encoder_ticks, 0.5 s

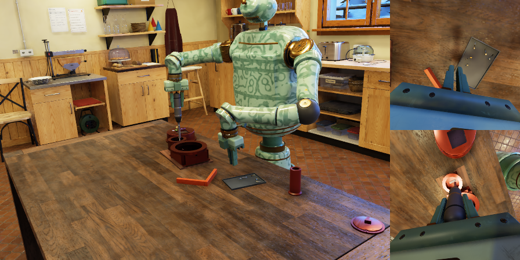R joints 81 58 -76 124 122 -117 33, 395 -247 240, 1 0 -100, -94 33 -1, 36. L joints 53 39 -69 104 100 -112 93, 393 173 70, -14 -4 -99, 5 100 -4, 7. Torso joints 349. Base. Camera 1233 1222 615, -51 -81 -29, -83 55 -6
2969,2711,1185,3458,3441,717,2422,36,2646,2489,1261,3233,3187,778,3106,7,349,0,0,2048

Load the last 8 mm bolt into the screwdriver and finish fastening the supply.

2923,2710,1182,3454,3382,749,2400,26,2595,2533,1272,3274,3051,834,2614,9,349,0,0,2048
